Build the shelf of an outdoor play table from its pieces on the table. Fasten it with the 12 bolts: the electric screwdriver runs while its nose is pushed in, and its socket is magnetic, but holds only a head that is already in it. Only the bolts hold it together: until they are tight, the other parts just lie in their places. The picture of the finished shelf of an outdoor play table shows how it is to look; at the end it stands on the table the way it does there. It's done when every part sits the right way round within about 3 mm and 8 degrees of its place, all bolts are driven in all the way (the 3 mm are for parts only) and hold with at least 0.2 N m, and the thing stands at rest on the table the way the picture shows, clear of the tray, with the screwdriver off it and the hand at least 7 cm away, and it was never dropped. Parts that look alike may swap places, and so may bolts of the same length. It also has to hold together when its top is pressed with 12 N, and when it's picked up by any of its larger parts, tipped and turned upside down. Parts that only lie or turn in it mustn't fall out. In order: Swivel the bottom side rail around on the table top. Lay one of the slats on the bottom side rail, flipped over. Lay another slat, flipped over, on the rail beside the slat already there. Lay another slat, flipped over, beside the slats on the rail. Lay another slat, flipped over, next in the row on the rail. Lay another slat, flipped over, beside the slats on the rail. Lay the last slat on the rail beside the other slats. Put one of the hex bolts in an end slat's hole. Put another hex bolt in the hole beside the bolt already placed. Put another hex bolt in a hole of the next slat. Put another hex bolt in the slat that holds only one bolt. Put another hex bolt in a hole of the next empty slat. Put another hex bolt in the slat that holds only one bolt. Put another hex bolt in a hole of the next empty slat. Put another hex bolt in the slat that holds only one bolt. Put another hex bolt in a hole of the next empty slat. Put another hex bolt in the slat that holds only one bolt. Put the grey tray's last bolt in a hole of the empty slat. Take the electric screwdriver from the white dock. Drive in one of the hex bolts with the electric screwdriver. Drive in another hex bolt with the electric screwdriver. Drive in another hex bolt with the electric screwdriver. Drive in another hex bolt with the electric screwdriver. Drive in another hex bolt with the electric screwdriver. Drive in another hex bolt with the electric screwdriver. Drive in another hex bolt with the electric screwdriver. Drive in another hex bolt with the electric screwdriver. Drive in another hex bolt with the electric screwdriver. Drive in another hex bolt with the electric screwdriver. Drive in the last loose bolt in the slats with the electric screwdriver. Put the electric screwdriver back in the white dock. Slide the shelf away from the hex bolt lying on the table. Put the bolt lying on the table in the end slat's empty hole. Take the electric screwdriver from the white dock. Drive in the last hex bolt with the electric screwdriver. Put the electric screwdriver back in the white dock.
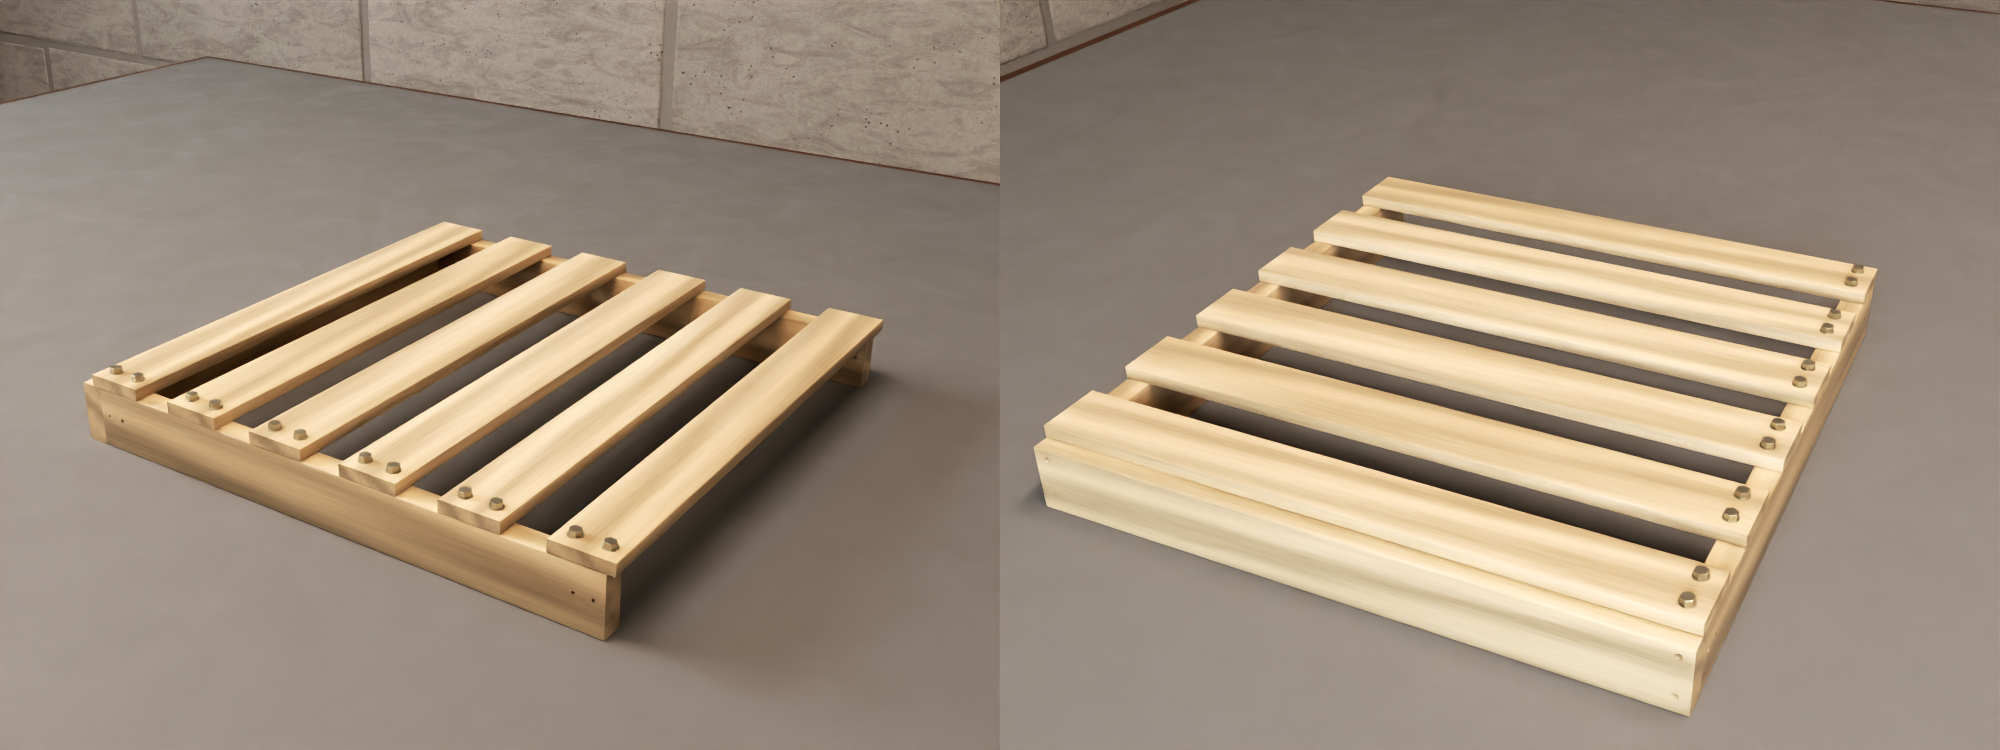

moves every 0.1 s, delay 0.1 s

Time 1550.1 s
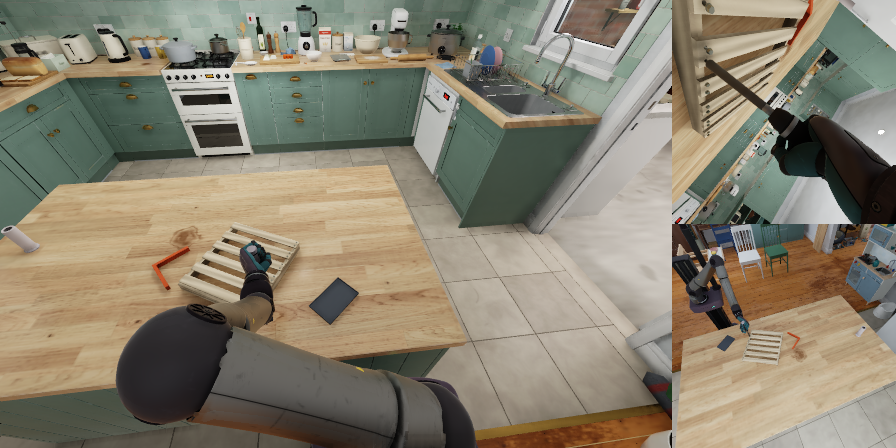C545 R448653378538511592408513537000t535564602i520538567m505537567r491533562l478532559e463568271

Rr498510492
hold
hold
R501503500
hold
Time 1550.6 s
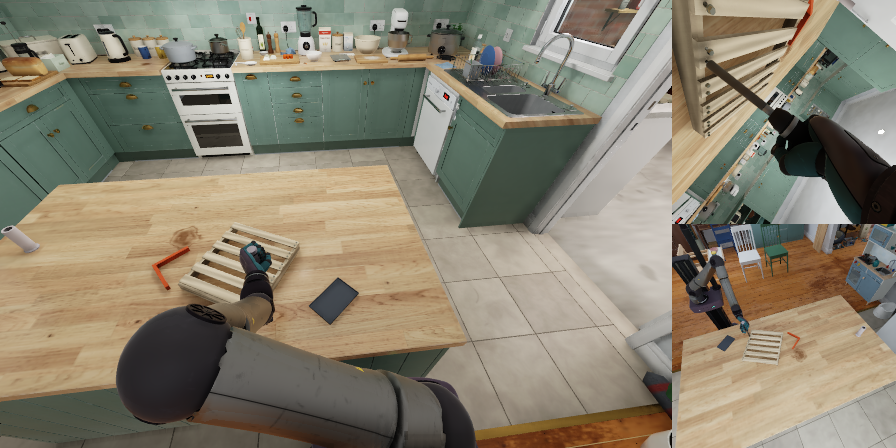C545 R448653378538511592408513537000t535564602i520538567m505537567r490533562l478532559e463568271

hold
Ri500509491r499510492
hold
R501503499m500510493
Rl500510488
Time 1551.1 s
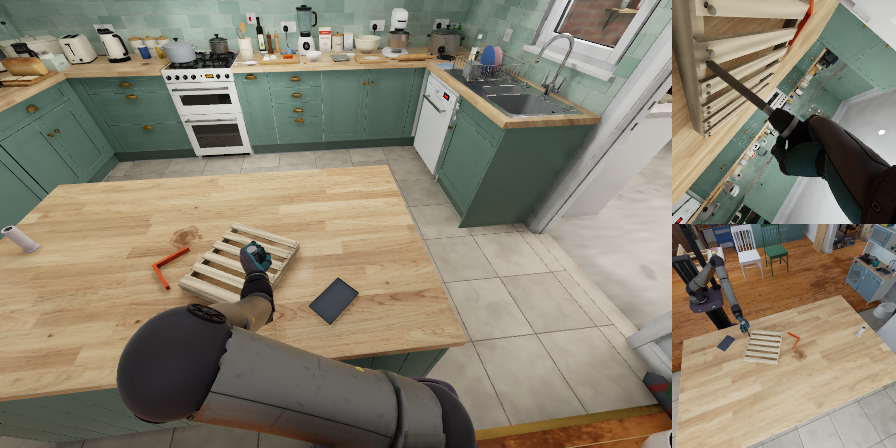C545 R448653378538511592408513537000t535564602i520538567m505537567r490533562l478532559e463568272

hold
hold
Ri501508490
Rr500510492
hold
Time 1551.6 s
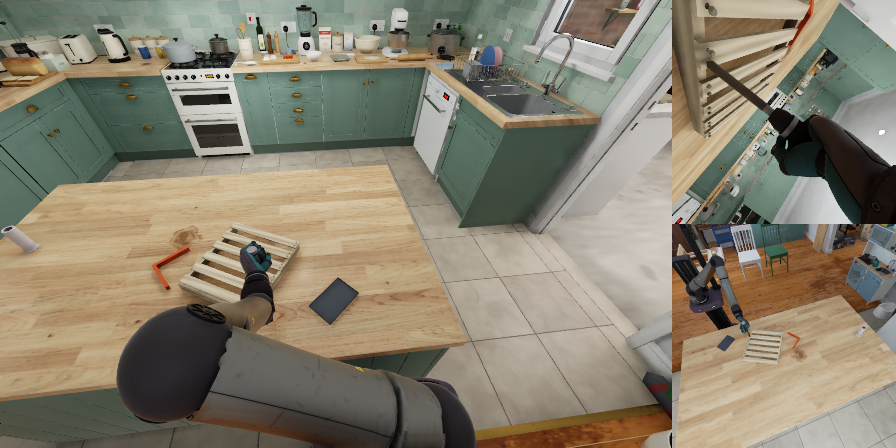C545 R448653378538511592408513537000t535564602i520538567m505537567r490533562l478532560e462568272

R501503499m500509492
hold
hold
Rr499510492
hold
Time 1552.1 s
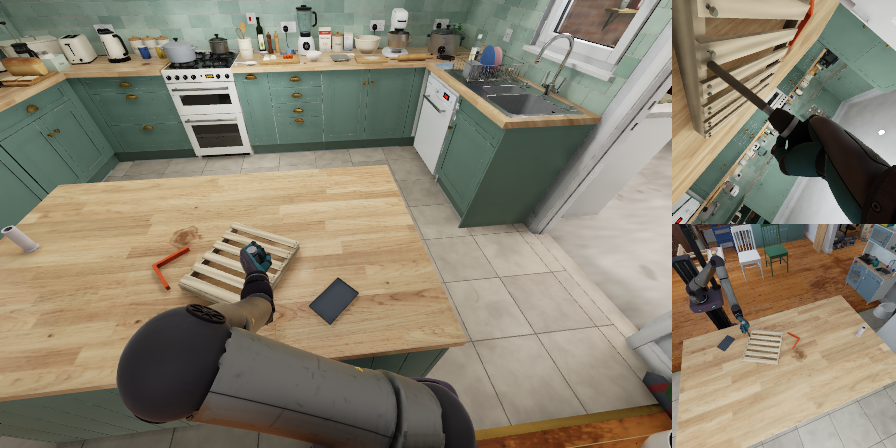C545 R448654378538511592408513537000t535564602i520538567m506537567r491533562l478532560e462568272

hold
R501503499
Ri501508490
hold
Rr498510492
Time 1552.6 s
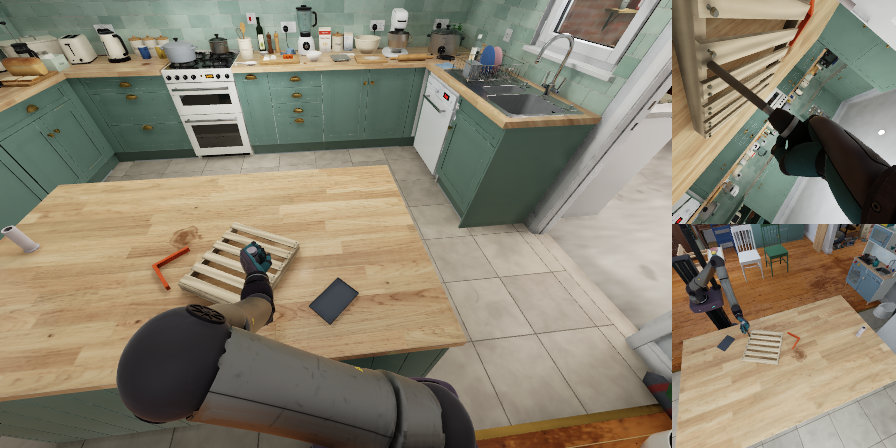C545 R448654378538511592408513537000t535564602i520538567m506537567r491533562l478532560e462568272

hold
hold
hold
hold
hold
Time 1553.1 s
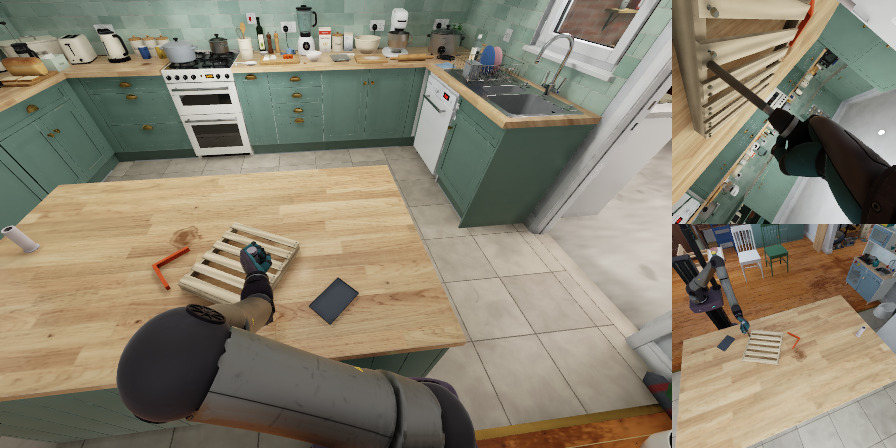C545 R448654378538511592408513537000t535564602i520538567m506537567r490533562l478532560e462568272

Rr499510492
hold
hold
hold
R501503499
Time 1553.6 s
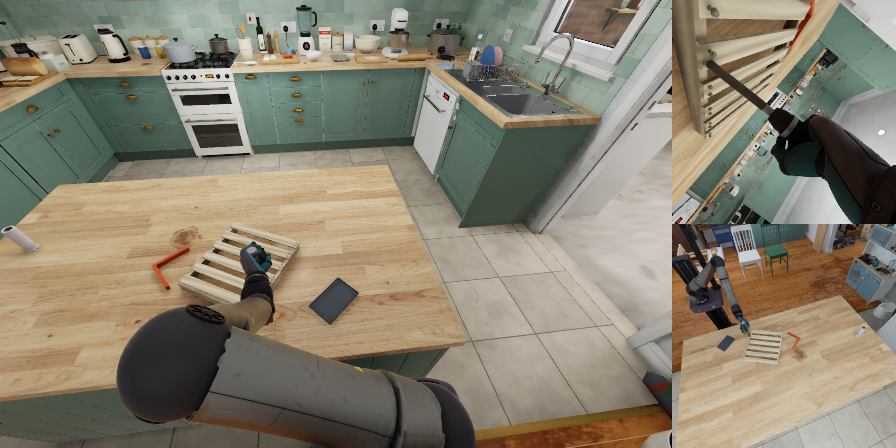C545 R448654378538511592408513537000t535564602i520538567m506537567r490533562l478532560e462568272

R502503500
hold
hold
hold
hold
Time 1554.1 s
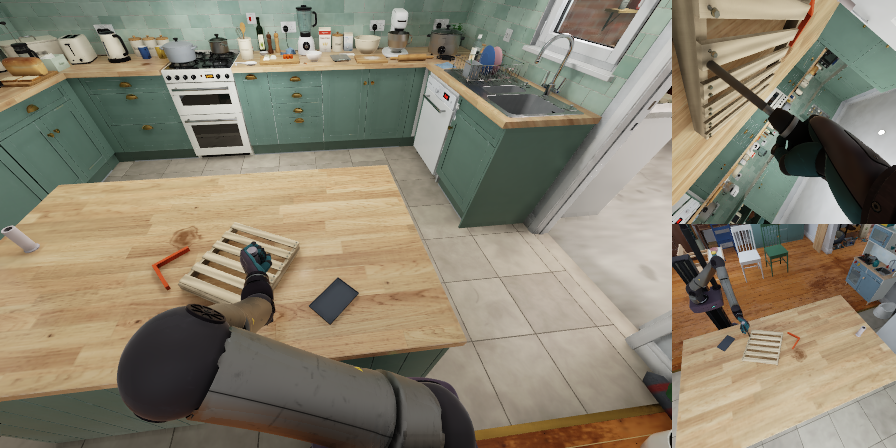C545 R448654378538511592408513537000t535564602i520538567m505537567r490533563l478532560e462569272

hold
hold
hold
Re505496516
R501502499501501500500r500510491
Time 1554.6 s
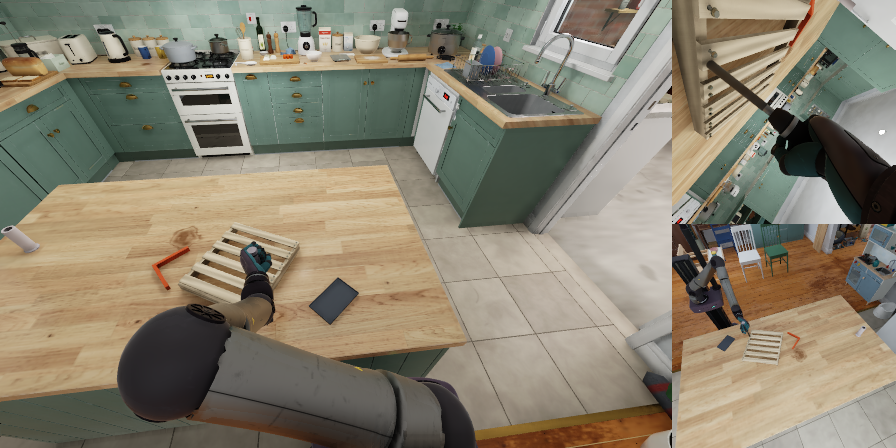C545 R448654378538511592408513537000t535564602i520538567m505537567r490533563l478532560e463568273

R502501500500501500500
R503501503497500501500
R505502507493500503500
R508506514488500506500
R510510519484501508500r499510491
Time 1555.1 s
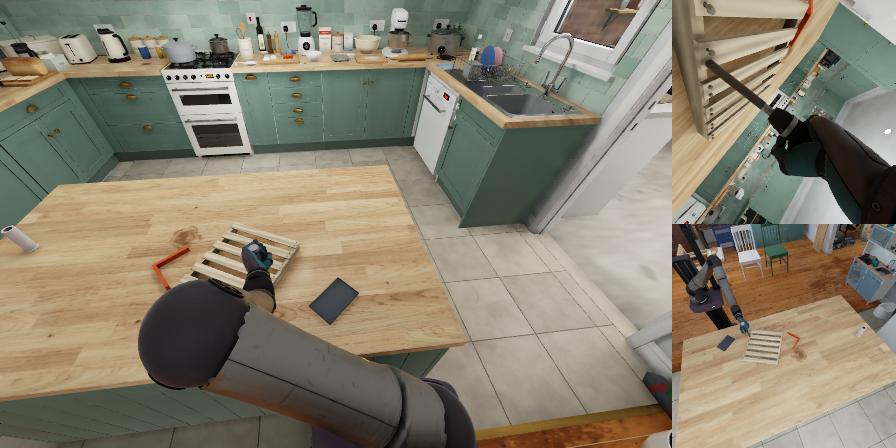C545 R450655381538519590408513536000t535564602i520538567m506537567r491533562l478532560e467563279

R511513522481501509500
R511514523479500509500
R510514522480500509500
R510513520482500508500r498510492
R508508514487500506500
